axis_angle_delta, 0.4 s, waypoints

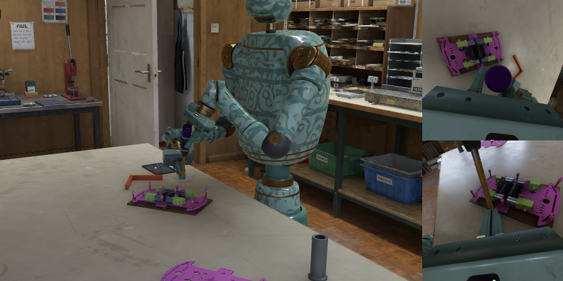R 400 -54 67, 22 83 -50, 97 -26 0, 2. L 425 22 213, 44 -26 -86, 19 -91 38, 32. Base. Camera 1201 1593 626, -48 -85 -23, -87 49 1

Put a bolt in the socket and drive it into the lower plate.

right position: 0.0 0.0 0.1; rotation: 0.92 -0.36 -0.15 0.2; gripper: 0.0
left position: 0.1 -0.2 0.0; rotation: 0.97 -0.22 0.13 0.1; gripper: 2.2
base: 0.0 0.0 0.0
